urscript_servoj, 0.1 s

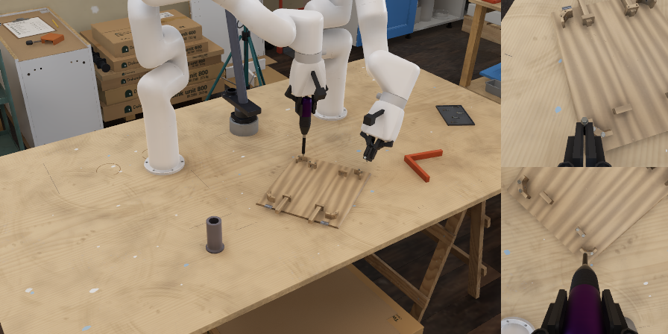R joints 30 -6 28 127 4 57 70, 282 45 200, 0 1 -100, -23 -97 -1, 35. L joints 12 2 4 144 67 32 -117, 462 153 94, 15 -55 -82, -97 -26 0, 2. Camera 1516 -924 983, -71 45 -54, 53 85 0
servoj([0.5240, -0.0980, 0.4968, 2.2242, 0.0636, 0.9961, 1.2178]) # right
rq_move(155) # right
servoj([0.2090, 0.0403, 0.0643, 2.5146, 1.1685, 0.5613, -2.0491]) # left
rq_move(250) # left

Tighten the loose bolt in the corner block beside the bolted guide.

servoj([0.5240, -0.0954, 0.4974, 2.2280, 0.0624, 0.9887, 1.2192]) # right
rq_move(254) # right
rq_move(255) # left
